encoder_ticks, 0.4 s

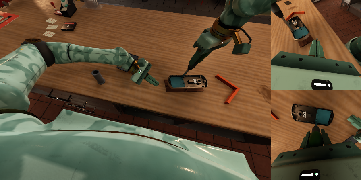R joints 127 39 -115 106 133 -91 52, 503 -181 177, 1 0 -100, -59 81 0, 35. L joints 79 37 -94 108 129 -36 102, 411 -37 75, -17 -87 -46, -86 36 -36, 2. Torso joints 230. Base. Camera 172 14 481, 40 9 -91, 23 -97 0
3494,2487,744,3253,3560,1007,2644,35,2948,2468,979,3272,3516,1643,3208,2,230,0,0,2048

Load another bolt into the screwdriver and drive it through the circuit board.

3490,2488,743,3254,3555,1011,2643,25,2765,2434,1065,3313,3515,1783,3091,0,230,0,0,2048
